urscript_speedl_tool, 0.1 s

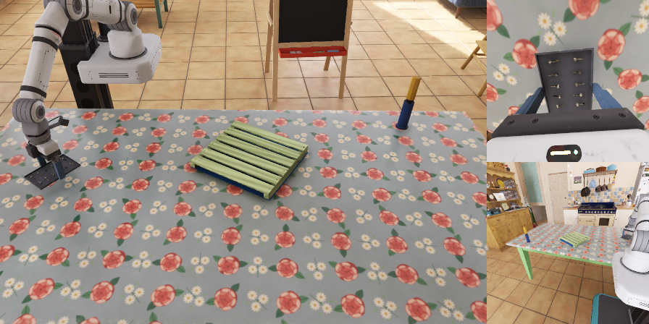R -630 851 990, -1 100 0, 80 0 -59, 96. Base. Camera 1672, 0 64 77, 100 0 0

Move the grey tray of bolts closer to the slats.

speedl(in_tool([0.157, 0.035, -0.027, 0.00, -0.01, 0.04]), a=5)
rq_move(74)
set_base([0.000, 0.000, 0.00])
